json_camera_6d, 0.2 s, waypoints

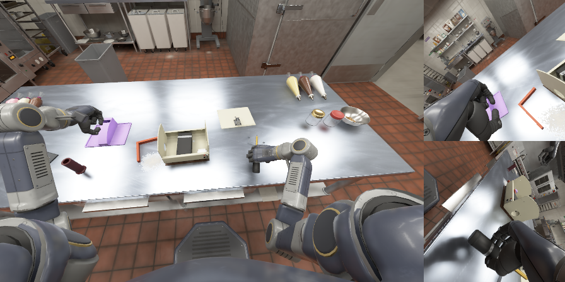R 222 95 704, 4 28 96, -100 -7 6, 29, tips 16 23 124, 22 68 125, 4 68 125, -12 66 122, -27 64 109. L -430 -51 547, -1 48 88, 7 88 -47, 3, tips 18 -34 106, 18 -60 108, 6 -44 74, -10 -40 66, -21 -39 60. Base. Camera 673, 0 -59 -80
{"right": {"position": [0.222, 0.095, 0.704], "rotation": [-0.088, 0.956, -0.281, -0.995, -0.074, 0.061], "gripper": 0.029, "thumb": [0.016, 0.023, 0.124], "index": [0.022, 0.068, 0.125], "middle": [0.004, 0.068, 0.125], "ring": [-0.012, 0.066, 0.122], "little": [-0.027, 0.064, 0.109]}, "left": {"position": [-0.430, -0.051, 0.547], "rotation": [0.997, -0.057, 0.044, 0.072, 0.877, -0.475], "gripper": 0.003, "thumb": [0.018, -0.034, 0.106], "index": [0.018, -0.060, 0.108], "middle": [0.006, -0.044, 0.074], "ring": [-0.010, -0.040, 0.066], "little": [-0.021, -0.039, 0.060]}, "base": [0.000, 0.000, 0.000]}

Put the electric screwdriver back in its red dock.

{"right": {"position": [0.233, 0.100, 0.703], "rotation": [-0.088, 0.942, -0.323, -0.995, -0.070, 0.065], "gripper": 0.015, "thumb": [0.015, 0.054, 0.113], "index": [0.021, 0.051, 0.120], "middle": [0.005, 0.058, 0.121], "ring": [-0.012, 0.061, 0.121], "little": [-0.027, 0.064, 0.109]}, "left": {"position": [-0.431, -0.051, 0.547], "rotation": [0.997, -0.057, 0.045, 0.072, 0.877, -0.475], "gripper": 0.003, "thumb": [0.018, -0.034, 0.106], "index": [0.018, -0.059, 0.108], "middle": [0.006, -0.044, 0.073], "ring": [-0.010, -0.041, 0.065], "little": [-0.021, -0.039, 0.059]}, "base": [0.000, 0.000, 0.000]}
